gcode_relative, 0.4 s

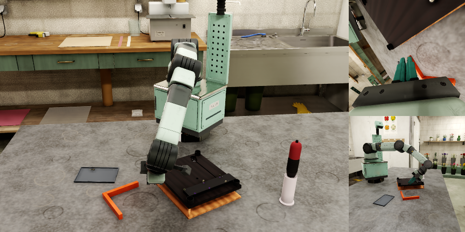R 468 197 89, -39 -56 -73, 55 49 -67, 6. Camera 1141 840 712, -71 -58 -40, -63 78 0

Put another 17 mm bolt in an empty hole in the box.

G91 G1 X-17.0 Y68.4 Z11.0 A-0.4 B-23.0 C-20.0 S0.0
